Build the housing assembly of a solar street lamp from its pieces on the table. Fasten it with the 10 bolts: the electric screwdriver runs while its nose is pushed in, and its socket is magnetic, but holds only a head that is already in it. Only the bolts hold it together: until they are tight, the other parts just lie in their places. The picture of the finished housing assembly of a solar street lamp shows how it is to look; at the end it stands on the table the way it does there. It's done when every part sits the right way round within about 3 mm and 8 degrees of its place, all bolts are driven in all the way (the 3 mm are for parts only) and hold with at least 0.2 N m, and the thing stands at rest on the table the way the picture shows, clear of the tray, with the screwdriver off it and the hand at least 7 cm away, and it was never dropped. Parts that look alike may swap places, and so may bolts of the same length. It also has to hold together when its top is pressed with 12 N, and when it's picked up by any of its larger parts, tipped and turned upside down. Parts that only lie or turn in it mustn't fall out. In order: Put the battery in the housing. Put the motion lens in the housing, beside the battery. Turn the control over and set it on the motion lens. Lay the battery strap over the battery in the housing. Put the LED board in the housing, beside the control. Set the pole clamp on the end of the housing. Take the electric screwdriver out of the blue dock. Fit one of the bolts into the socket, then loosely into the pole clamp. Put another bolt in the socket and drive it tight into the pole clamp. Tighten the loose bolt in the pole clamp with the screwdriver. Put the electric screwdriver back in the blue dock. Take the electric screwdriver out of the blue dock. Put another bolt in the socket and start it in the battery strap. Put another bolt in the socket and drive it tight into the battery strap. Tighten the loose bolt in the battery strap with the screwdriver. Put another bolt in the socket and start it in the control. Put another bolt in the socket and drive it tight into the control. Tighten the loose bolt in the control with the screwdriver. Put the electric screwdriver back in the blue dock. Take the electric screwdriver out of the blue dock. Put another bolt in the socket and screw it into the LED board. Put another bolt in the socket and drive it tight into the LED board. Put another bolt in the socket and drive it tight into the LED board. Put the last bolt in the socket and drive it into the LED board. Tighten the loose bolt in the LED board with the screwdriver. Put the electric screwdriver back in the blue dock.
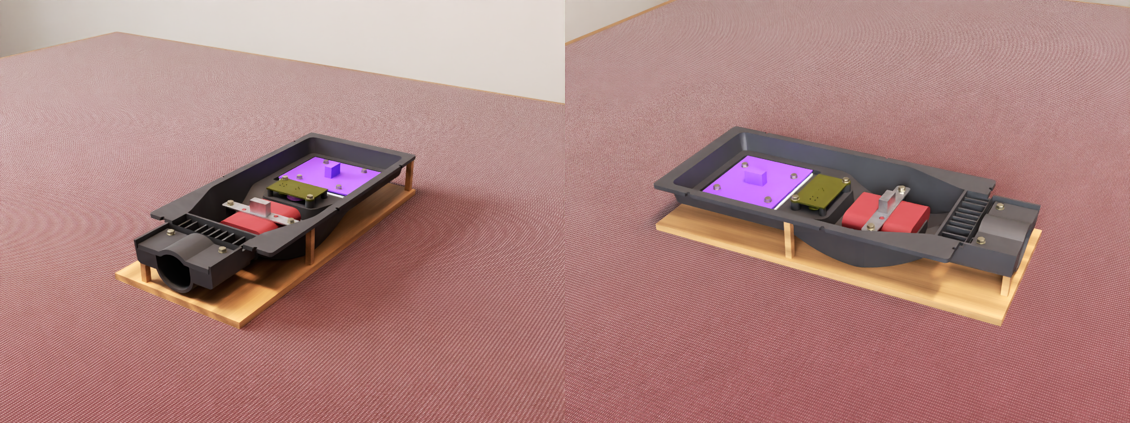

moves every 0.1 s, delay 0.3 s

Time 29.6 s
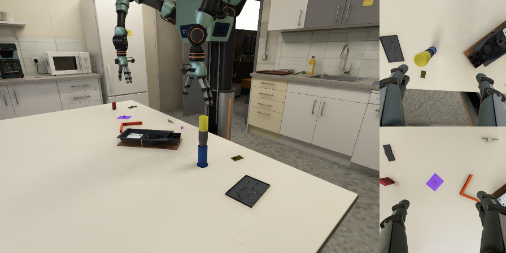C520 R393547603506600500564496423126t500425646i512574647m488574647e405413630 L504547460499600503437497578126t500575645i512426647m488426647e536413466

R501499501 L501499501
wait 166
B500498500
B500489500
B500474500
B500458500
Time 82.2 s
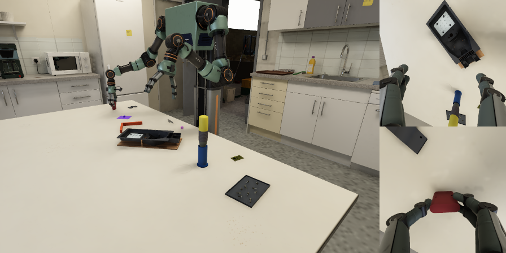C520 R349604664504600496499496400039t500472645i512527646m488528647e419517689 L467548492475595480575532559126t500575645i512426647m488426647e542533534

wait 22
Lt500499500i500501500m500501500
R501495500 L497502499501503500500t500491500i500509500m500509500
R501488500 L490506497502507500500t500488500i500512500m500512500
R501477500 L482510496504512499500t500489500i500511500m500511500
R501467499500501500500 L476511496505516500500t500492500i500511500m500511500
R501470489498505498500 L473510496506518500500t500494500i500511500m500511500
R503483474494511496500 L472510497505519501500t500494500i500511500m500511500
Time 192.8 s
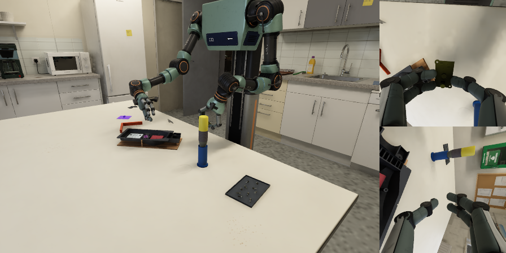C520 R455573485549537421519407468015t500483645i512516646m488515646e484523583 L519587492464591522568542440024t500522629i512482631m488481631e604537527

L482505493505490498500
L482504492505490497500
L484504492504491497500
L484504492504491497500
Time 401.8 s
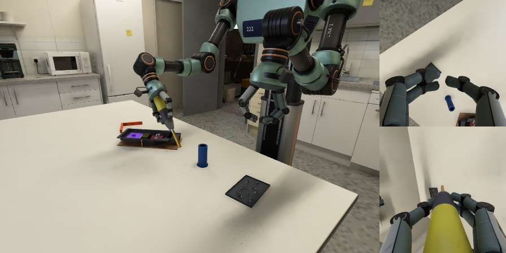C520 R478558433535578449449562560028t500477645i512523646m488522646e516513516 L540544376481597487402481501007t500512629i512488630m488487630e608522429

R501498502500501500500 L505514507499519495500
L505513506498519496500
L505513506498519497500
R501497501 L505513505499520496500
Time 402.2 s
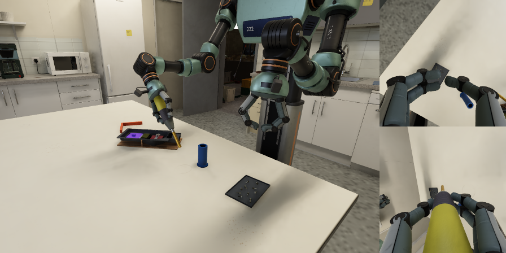C520 R478558433535578448449562560028t500477645i512523646m488522646e516513516 L542550378484598489405487528007t500512629i512489630m488488630e610524431

L506513505499520496500
Rm500480493 L506513505499520496500
L506514506499519497500
L505514507499520497500
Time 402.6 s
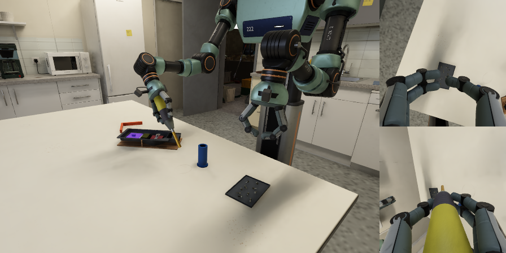C520 R478558433535578448450562560028t500477645i512523646m488522646e516514517 L544556381486599491414492550008t500513629i512488630m488488630e612525433

Rm500480492 L505513507499520497500
L505513506499520497500
L505514506499519497500
L506514506500519497500
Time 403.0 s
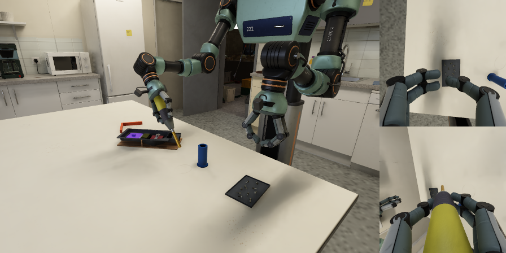C520 R478558433535578448450562560028t500477645i512523646m488522646e516514516 L546562383488599494434497575008t500513629i512488630m488488630e614526436

L506513506500520497500
L506513506500520497500
L506513507500520497500
Ri500480492 L506512506499519497500
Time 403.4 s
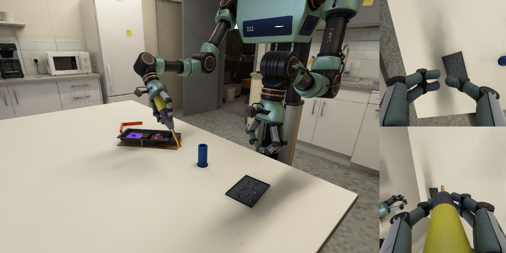C520 R478558433535578448450562560028t500477645i512523646m488522646e516514516 L548568386490599495454500589008t500513629i512488630m488488630e616527438

L506513506499519497500
L505514507500520498500
L505513507501520498500
L505512506501519498500
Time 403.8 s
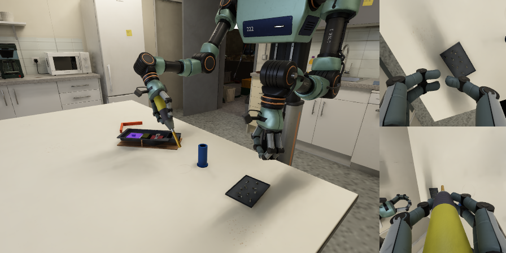C520 R478558433535578448450562560028t500477645i512523646m488522646e516514516 L551574388494600497484502599008t500513629i512488630m488488630e617527440

L505513506500519498500
L505513506500520498500
L506513506501520498500
L506513505501520498500
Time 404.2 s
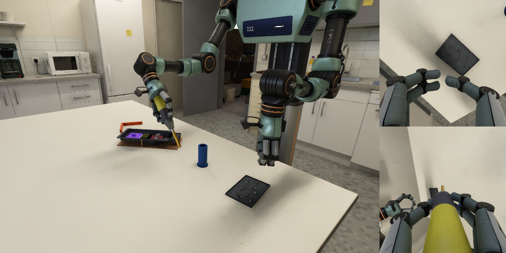C520 R478558433535578448450562560028t500477645i512523646m488522646e516514516 L553580391496600499512501599008t500513629i512488630m488488630e618528441

L505514505501519498500
L505514506501520498500
L505514506501520499500
L505513506501518499500
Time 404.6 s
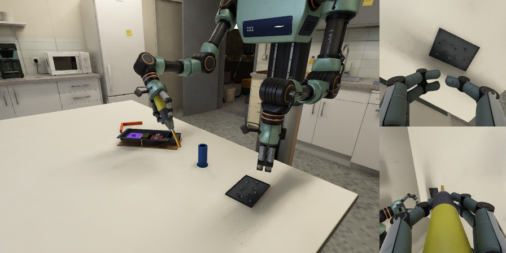C520 R478558433535578448450562560028t500477645i512523646m488522646e516514516 L556585393498600501536500593008t500513629i512488630m488488630e619528443

L504513505501516499500
L503513504500512499500
L503513503
L503511502
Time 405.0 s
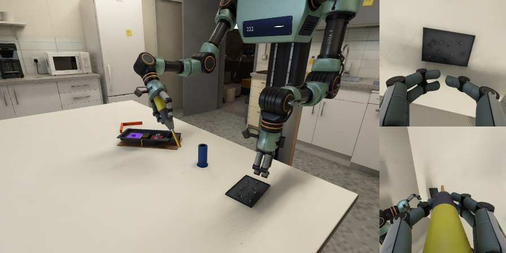C520 R478558433535578448450562560028t500477645i512523646m488522646e516514516 L558592395501600502563498578008t500513629i512488630m488488630e620528444

L502505501
hold
hold
hold
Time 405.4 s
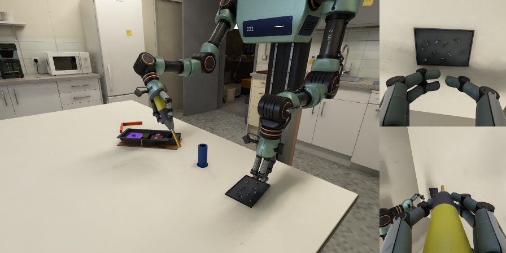C520 R478558433535578448450562560028t500477645i512523646m488522646e516514516 L559597396502600502569497573008t500513629i512488630m488488630e620528445

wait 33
L500499501500498500500t500498500i500501500m500501500
L500499502500494500500t500497498i500502499m500502499
L500499503500489500500t500496498i500503499m500503499
L500500504500485500500t500500501i500501500m500501500
L500500505500482500500i500500501
